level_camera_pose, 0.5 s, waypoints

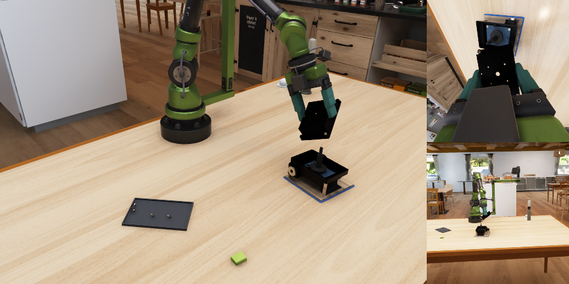R 268 383 855, 33 91 -24, -68 40 62, 75. Camera 553, 0 48 88, 100 0 0
R567596464533591476432540562075

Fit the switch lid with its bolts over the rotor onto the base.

R568596459531590471413539529065
